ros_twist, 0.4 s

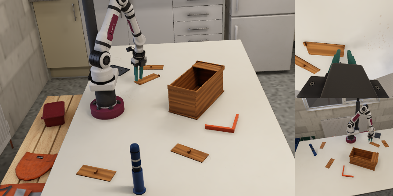R 140 275 43, -11 13 -98, -75 -66 -1, 22. Camera 363 -1603 975, -8 87 -49, 100 5 -8

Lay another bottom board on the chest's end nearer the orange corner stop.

twist: {linear: {x: 0.000, y: 0.004, z: -0.014}, angular: {x: 0.00, y: 0.00, z: 0.02}}
gripper: {position: 0.018}
